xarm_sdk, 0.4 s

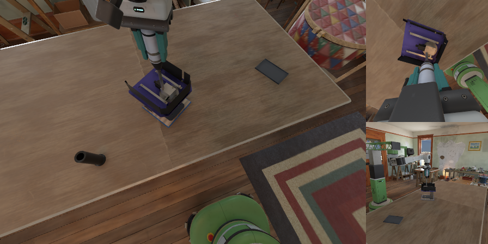R 786 145 315, -1 0 -100, -50 -87 0, 36. Base. Head -20 68. Camera 495 176 561, 34 -13 -93, -34 -94 0
arm.set_servo_cartesian([785.6, 144.9, 314.7, -179.9, 0.4, -29.9])
arm.set_gripper_position(324)
base.move(0.0, 0.0, 0.0)
head.move(-20.1, 68.5)

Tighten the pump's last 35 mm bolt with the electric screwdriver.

arm.set_servo_cartesian([785.7, 144.0, 310.9, -179.9, 0.4, -29.9])
arm.set_gripper_position(0)
base.move(0.0, 0.1, 0.0)
head.move(-20.2, 68.4)
